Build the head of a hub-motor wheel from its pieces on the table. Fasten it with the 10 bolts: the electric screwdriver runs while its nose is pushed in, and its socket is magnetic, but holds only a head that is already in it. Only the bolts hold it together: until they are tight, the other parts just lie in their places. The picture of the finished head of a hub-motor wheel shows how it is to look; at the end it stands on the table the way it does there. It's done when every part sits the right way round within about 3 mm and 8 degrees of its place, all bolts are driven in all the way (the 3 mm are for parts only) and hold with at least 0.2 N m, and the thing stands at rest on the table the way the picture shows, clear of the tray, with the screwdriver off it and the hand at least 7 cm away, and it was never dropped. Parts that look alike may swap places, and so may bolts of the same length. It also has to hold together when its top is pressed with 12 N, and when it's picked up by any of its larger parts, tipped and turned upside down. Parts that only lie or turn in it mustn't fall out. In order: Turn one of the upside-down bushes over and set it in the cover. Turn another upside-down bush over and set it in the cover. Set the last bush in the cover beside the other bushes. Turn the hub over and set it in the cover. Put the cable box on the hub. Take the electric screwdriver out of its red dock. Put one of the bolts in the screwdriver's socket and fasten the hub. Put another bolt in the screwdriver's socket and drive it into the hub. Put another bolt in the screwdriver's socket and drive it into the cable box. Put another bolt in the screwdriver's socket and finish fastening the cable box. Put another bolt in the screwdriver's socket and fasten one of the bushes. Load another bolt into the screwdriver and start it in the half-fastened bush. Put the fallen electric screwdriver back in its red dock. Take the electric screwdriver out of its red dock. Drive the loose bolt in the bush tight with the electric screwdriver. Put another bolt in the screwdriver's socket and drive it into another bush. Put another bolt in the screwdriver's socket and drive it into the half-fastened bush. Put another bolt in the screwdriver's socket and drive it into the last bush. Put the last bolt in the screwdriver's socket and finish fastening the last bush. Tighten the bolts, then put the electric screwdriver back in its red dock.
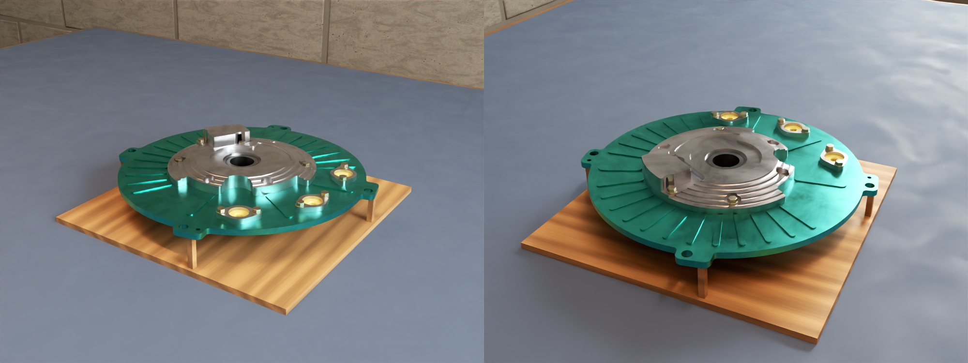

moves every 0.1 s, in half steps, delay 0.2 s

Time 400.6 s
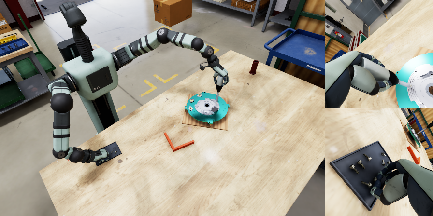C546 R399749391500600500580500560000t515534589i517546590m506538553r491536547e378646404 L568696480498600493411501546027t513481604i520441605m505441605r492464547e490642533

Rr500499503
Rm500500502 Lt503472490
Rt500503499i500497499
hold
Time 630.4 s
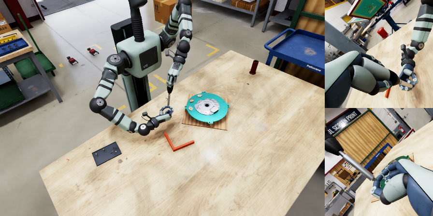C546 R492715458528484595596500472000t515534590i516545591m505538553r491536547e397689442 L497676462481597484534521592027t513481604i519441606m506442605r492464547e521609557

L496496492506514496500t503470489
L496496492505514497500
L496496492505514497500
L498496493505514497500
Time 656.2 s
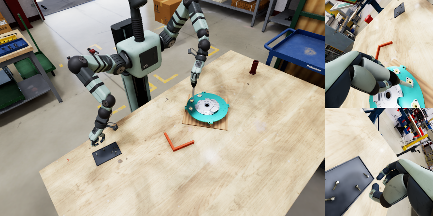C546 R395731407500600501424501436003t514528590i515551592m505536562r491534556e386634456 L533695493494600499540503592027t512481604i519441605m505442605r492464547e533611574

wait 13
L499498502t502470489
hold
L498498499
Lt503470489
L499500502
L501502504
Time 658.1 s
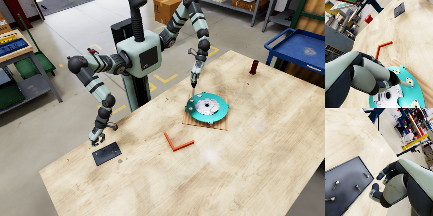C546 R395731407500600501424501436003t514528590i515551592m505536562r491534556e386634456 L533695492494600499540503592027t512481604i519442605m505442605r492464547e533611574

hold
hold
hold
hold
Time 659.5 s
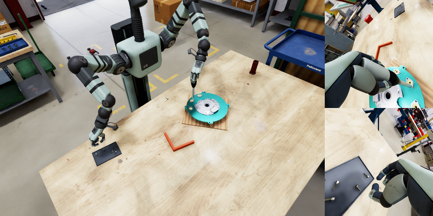C546 R395731407500600501424501436003t514528590i515551592m505536562r491534556e386634456 L532695493494600499540503592027t512481604i519441605m505442605r492464547e533611574

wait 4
Lt504470489
hold
hold
hold
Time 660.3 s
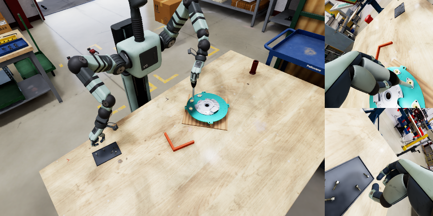C546 R395731407500600501424501436003t514528590i515551592m505536562r491534556e386634456 L532695492494600499540503592027t512481604i519441605m505442605r492464547e533611574

Lt503470489
hold
hold
hold
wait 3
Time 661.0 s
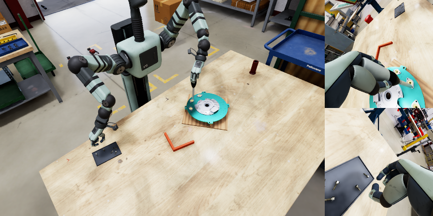C546 R395731407500600501424501436003t514528590i515551592m505536562r491534556e386634456 L532695492494600499540503592027t512481604i519441605m505442605r492464547e533611574

hold
Lm500513495
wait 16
L501498503
Lt502470489
L501500503
L501500504
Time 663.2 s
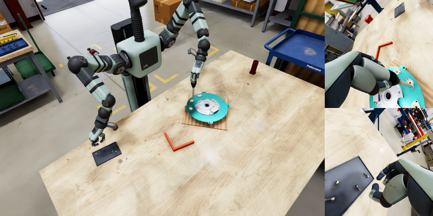C546 R395731407500600501424501436003t514528590i515551592m505536562r491534556e386634456 L533695492494600499540503592027t512481604i519441605m505442605r492464547e533611574

L501500504t503470489
L501500504
L501500503
hold
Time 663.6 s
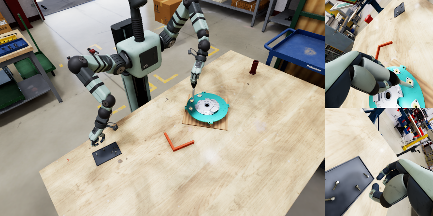C546 R395731407500600501424501436003t514528590i515551592m505536562r491534556e386634456 L533696492494600499540503592027t512481604i519441605m505442605r492464547e533611574

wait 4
L499498502
L499496502
hold
L501494504t504470489
hold
hold
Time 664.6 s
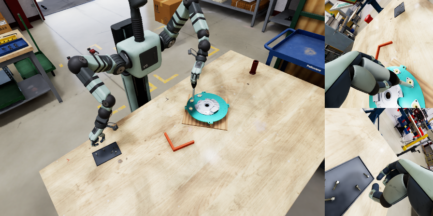C546 R395731407500600501424501436003t514528590i515551592m505536562r491534556e386634456 L533696492494600499540503592027t512481604i519441605m505442605r492464547e533611574

hold
hold
hold
hold
hold
hold
hold
hold
hold
hold
Lt503470489
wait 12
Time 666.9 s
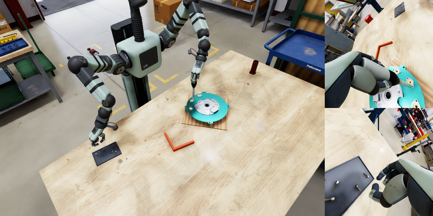C546 R395731407500600501424501436003t514528590i515551592m505536562r491534556e386634456 L533695492494600499540503592027t512481604i519441606m505442605r492464547e533611574

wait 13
L499498502
L499500502
hold
L499500504
L499500504
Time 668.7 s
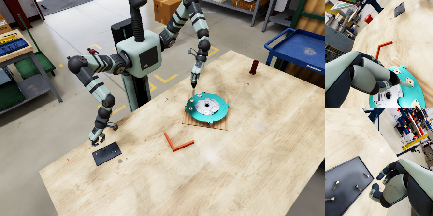C546 R395731407500600501424501436003t514528590i515551592m505536562r491534556e386634456 L533696492494600499540503592027t512481604i519441606m505442605r492464547e533611574

hold
L501500503
hold
hold
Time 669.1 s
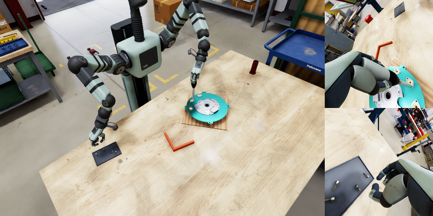C546 R395731407501600501424501436003t514528590i515551592m505536562r491534556e386634456 L533696492494600499540503592027t512481604i519441605m505442605r492464547e533611574

hold
L499498504
L499496504
L499494504
hold
L501494503
L501494503
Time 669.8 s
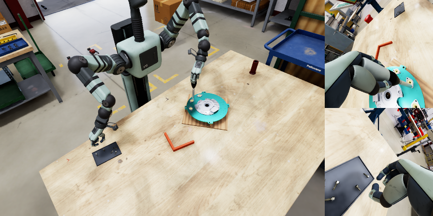C546 R395731407500600501424501436003t514528590i515551592m505536562r491534556e386634456 L533696492494600499540503592027t512481604i519441606m505442605r492464547e533611574

hold
hold
hold
hold
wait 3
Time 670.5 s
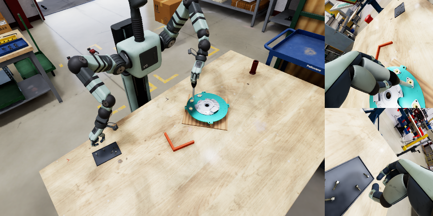C546 R395731407500600501424501436003t514528590i515551592m505536562r491534556e386634456 L533695492494600499540503592027t512481604i519441606m505442605r492464547e533611574

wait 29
L499498504
L499500504
L499500502
L501500503
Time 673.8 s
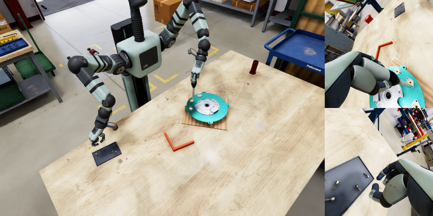C546 R395731407500600501424501436003t514528590i515551592m505536562r491534556e386634456 L533695492494600499540503592027t512481604i519441606m505442605r492464547e533611574

L501500503
hold
L501498504
hold
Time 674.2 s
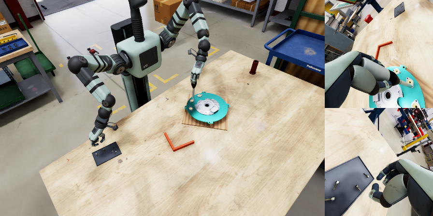C546 R395731407500600501424501436003t514528590i515551592m505536562r491534556e386634456 L533696492494600499540503592027t512481604i519441606m505442605r492464547e533611574

hold
hold
hold
hold
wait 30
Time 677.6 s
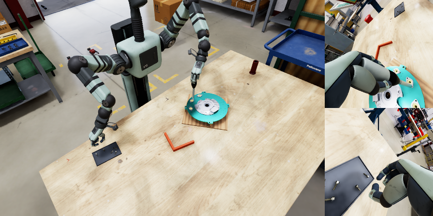C546 R395731407500600501424501436003t514528590i515551592m505536562r491534556e386634456 L533696492494600499540503592027t512481604i519441606m505442605r492464547e533612574

L499496502
L497498501
L497500503
L499502504
L499504504
L499504502
L501504503
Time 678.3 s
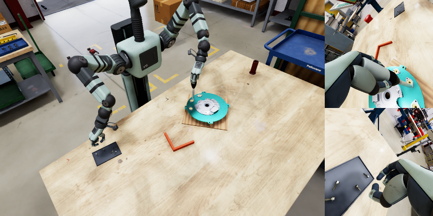C546 R395731407500600501424501436003t514528590i515551592m505536562r491534556e386634456 L533697492494600499540503592027t512481604i519441606m505442605r492464547e533612573

L501502503
hold
hold
hold
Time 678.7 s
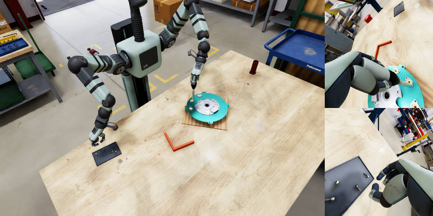C546 R395731407501600501424501436003t514528590i515551592m505536562r491534556e386634456 L533698492494600499540503592027t512481604i519441606m505442605r492464547e534612573

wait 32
L499496502
L499494502
L499492504
hold
L498498506
hold
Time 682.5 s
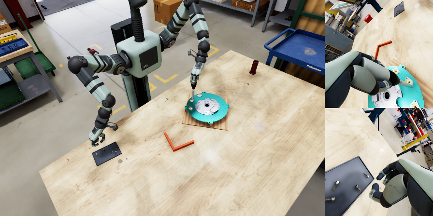C546 R395731407500600501424501436003t514528590i515551592m505536562r491534556e386634456 L533697492494600499540503592027t512481604i519441606m505442605r492464547e533612573

L501502504
L501504503
hold
hold
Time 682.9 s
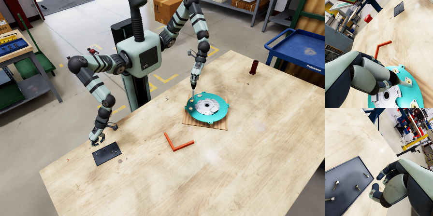C546 R395731407501600501424501436003t514528590i515551592m505536562r491534556e386634456 L533698492494600499540503592027t512481604i519441605m505442605r492464547e534612573

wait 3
Lt502470489
hold
hold
Lt503470489
hold
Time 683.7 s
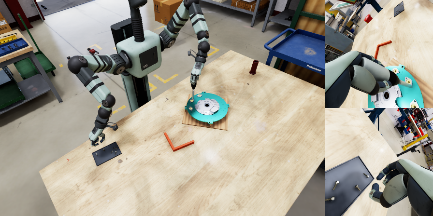C546 R395731407501600501424501436003t514528590i515551592m505536562r491534556e386634456 L533698493494600499540503592027t512481604i519441605m505442605r492464547e534612573

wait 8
Lt504470489
hold
hold
hold
hold
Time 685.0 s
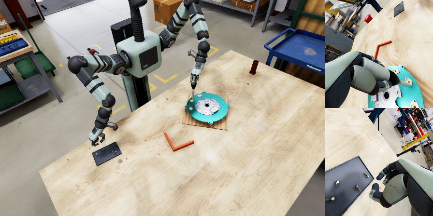C546 R395731407501600501424501436003t514528590i515551592m505536562r491534556e386634456 L533698493494600499540503592027t512481604i519441605m505442605r492464547e534612573

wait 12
L499498504
L499496504
L499494504
L499494504
hold
L499498504
L499500502
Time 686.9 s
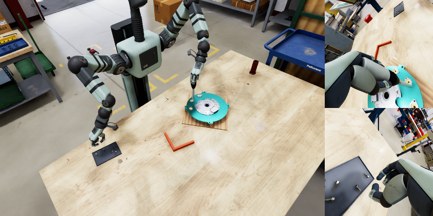C546 R395731407500600501424501436003t514528590i515551592m505536562r491534556e386634456 L532698493494600499540503592027t512481604i519441606m505442605r492464547e534612573

L499502502
hold
hold
hold
hold
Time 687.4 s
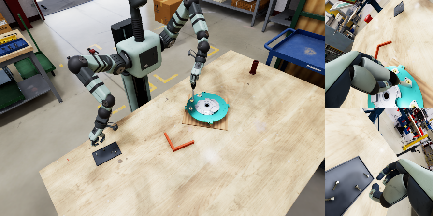C546 R395731407501600501424501436003t514528590i515551592m505536562r491534556e386634456 L532698493494600499540503592027t512481604i519441606m505442605r492464547e534612573

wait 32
L501498503
L501496503
L499494504
hold
L499496504
L499498504
L499500504
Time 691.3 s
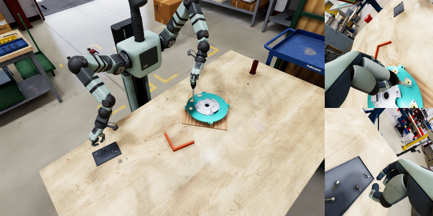C546 R395731407500600501424501436003t514528590i515551592m505536562r491534556e386634456 L532698493494600499540503592027t512481604i519441606m505442605r492464547e533612573

L499502502
hold
hold
hold
L501500504
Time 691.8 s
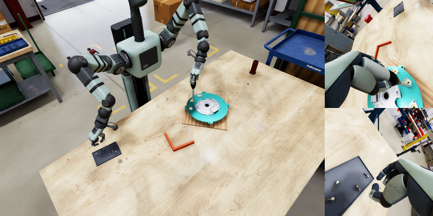C546 R395731407501600501424501436003t514528590i515551592m505536562r491534556e386634456 L532698493494600499540503592027t512481604i519441606m505442605r492464547e534612573

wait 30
Li499516495m499512496
L501502503t503476493i499513496m500510497
L501504503t502480495i499511497m500508498
L499506502t502483496i499510497m500506498
Lt502485497i499509498m500505499
L501506504t502487497i499508498
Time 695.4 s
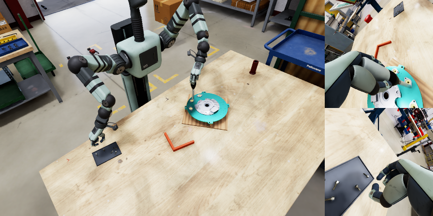C546 R395731407501600501424501436003t514528590i515551592m505536562r491534556e386634456 L532698493494600499540503592027t512481605i520441605m505441606r492464547e534612573

L501506504i499507498m500504499
Lt501488497
L501506504t501489498
Lm500504499
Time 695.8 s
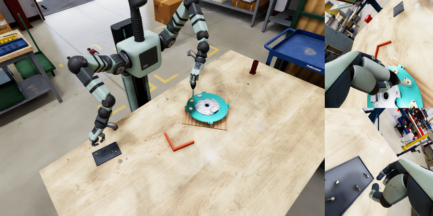C546 R395731407501600501424501436003t514528590i515551592m505536562r491534556e386634456 L532699493494600499540503592028t513482605i520441605m505441606r492464547e534612573

hold
Lt501489498i499507499m500503499
hold
Lt501490498
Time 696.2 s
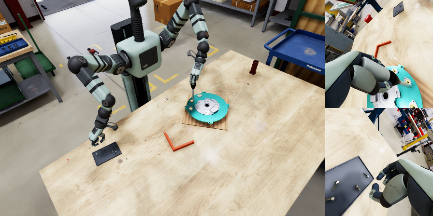C546 R395731407501600501424501436003t514528590i515551592m505536562r491534556e386634456 L532699493494600499540504592028t513482604i520441605m505441606r492464547e534612573

L499500502t501491498i499506498
L499494502t501492499i499505499r500500501
L499492504
L499494504m500502500
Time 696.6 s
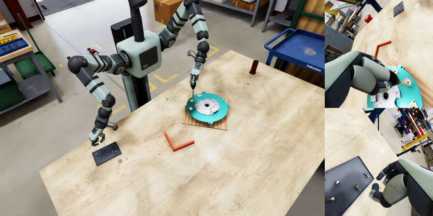C546 R395731407500600501424501436003t514528590i515551592m505536562r491534556e386634456 L532699493494600499540503592028t513482604i520441605m505441605r492464547e534612573

L499494504497498497500t501493499r500501501
L498494506494498492500i499505499r500501502
L501494504494500492500
Lt500493499
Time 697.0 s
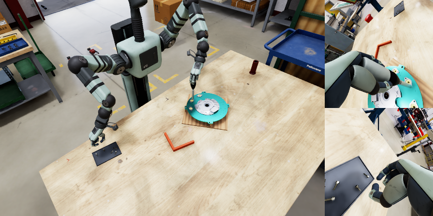C546 R395731407500600501424501436003t514528590i515551592m505536562r491534556e386634456 L532698493496600498539504592029t513482605i520441606m505441606r492464548e533611573

L499496502499500497500
hold
hold
L501498504
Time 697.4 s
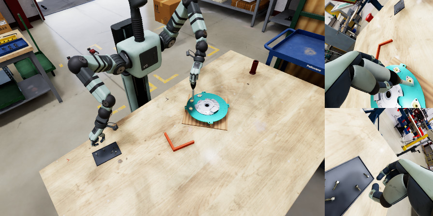C546 R395731407500600501424501436003t514528590i515551592m505536562r491534556e386634456 L532698493499600496539504592029t513483605i520441606m505441606r492465549e532610574

L501504504
L501508503
L501512503r500500501
L501512504
